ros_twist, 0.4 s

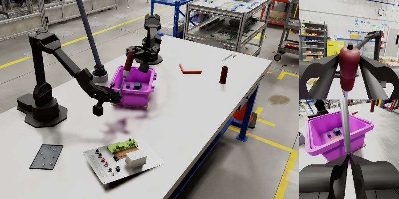R 349 -236 115, -1 85 -52, 100 -2 -5, 2. L 358 -141 309, -9 -98 16, -100 10 1, 35. Camera 1162 -1195 852, -47 72 -52, 83 56 3

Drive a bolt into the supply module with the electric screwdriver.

right_twist: {linear: {x: -0.001, y: 0.001, z: 0.006}, angular: {x: 0.00, y: 0.00, z: 0.01}}
right_gripper: {position: 0.000}
left_twist: {linear: {x: 0.000, y: 0.000, z: -0.001}, angular: {x: 0.00, y: 0.00, z: 0.00}}
left_gripper: {position: 0.025}
